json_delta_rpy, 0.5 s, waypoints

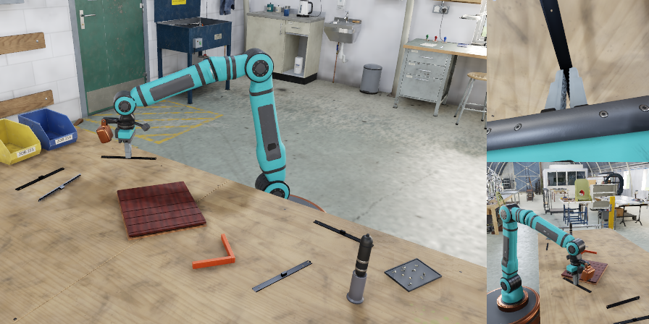R 527 -449 95, -1 -1 -100, 82 57 -1, 7. Base. Camera 1670 808 858, -77 -47 -43, -54 84 5

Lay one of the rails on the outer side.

{"arm": {"position": {"x": 40.7, "y": 207.8, "z": -6.9}, "rotation": {"roll": 0.3, "pitch": 0.1, "yaw": 18.6}, "grip": 0.00}}
